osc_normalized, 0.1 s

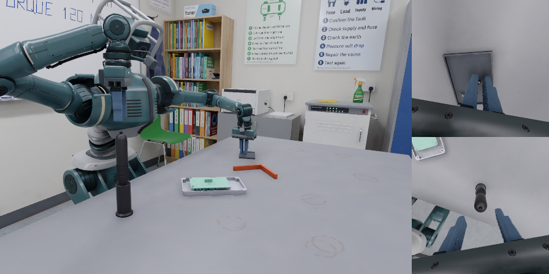R 329 -328 279, -1 0 -100, 58 -81 -1, 52. L 405 401 22, 0 11 -99, -100 -2 0, 10. Base. Camera 856 -839 379, -46 86 -22, 88 48 2

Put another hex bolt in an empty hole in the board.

[0.000, 0.000, 0.000, 0.000, 0.000, 0.000, 0.06, -0.001, -0.001, -0.006, 0.000, 0.000, 0.000, 0.82, 0.000, 0.000, 0.000]
